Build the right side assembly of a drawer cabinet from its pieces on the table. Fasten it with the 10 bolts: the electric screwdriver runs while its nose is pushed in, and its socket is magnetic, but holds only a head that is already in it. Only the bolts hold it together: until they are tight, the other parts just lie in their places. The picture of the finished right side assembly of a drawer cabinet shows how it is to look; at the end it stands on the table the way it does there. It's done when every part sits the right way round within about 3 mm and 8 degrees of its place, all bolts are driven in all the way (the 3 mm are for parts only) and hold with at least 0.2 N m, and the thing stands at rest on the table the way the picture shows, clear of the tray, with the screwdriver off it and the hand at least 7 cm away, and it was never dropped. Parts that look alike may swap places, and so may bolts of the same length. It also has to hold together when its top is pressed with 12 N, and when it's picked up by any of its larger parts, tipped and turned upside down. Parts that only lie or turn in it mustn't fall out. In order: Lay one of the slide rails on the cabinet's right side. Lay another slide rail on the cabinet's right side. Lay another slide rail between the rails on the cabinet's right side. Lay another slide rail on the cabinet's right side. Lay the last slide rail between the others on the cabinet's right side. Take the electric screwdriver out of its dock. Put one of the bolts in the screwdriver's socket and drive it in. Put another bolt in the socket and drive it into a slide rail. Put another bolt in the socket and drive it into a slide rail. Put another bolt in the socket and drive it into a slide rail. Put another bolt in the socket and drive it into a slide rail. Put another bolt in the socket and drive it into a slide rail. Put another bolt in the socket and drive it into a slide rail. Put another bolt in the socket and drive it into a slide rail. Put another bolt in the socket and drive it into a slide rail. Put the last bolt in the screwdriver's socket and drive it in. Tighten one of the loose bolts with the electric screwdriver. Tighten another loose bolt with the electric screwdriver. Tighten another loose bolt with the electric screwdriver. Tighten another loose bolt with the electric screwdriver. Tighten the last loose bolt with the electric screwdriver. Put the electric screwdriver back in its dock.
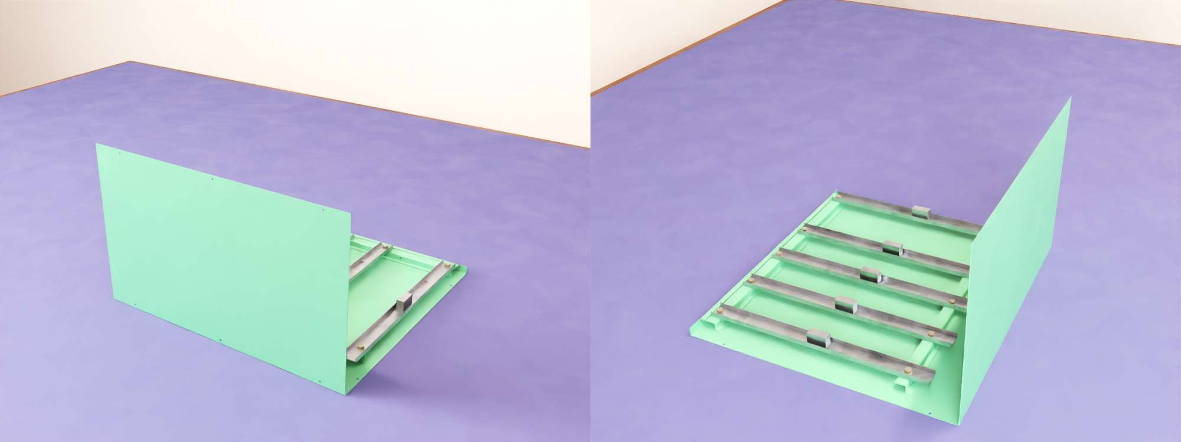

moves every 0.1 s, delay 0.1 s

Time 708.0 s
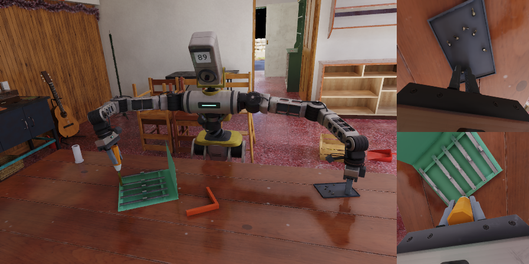C522 R402632497526596495481500402032e387586572 L644665467500600500554500584012e634598537

L499503501
L499504500
R500499500500500500500 L500500500
hold
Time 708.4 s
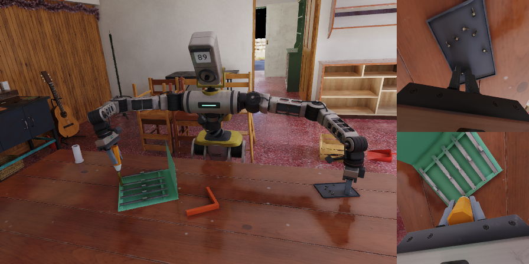C522 R402632497526596494481499402032e387586572 L644665467500600500554500584012e634598537

hold
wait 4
L500500500500500500495
hold
hold
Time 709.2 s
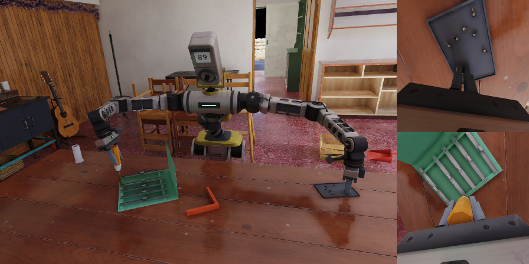C522 R402632497526596495481500402032e387586572 L644665467500600500554500584006e634598537

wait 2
L500499502
L499499504
L499499505
L499500505
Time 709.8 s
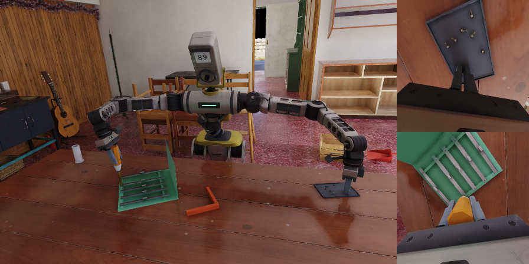C522 R402632497526596495481500402032e387586572 L644665468500600500554500584006e635597539

hold
L501501501500500500505
hold
hold
